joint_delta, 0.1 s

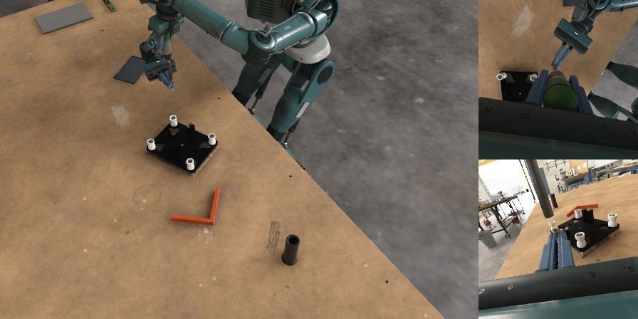R joints 40 29 -53 79 -42 48 -90, 505 10 118, 9 100 -2, 99 -9 -5, 4. L joints 99 19 -74 80 -82 95 -11, 505 16 310, 7 -25 -96, -96 -27 0, 33. Torso joints 344. Base. Camera 987 1182 1256, -34 -52 -78, -83 55 0

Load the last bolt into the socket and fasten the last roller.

R486486516495503505460497 L496500498503496495502468
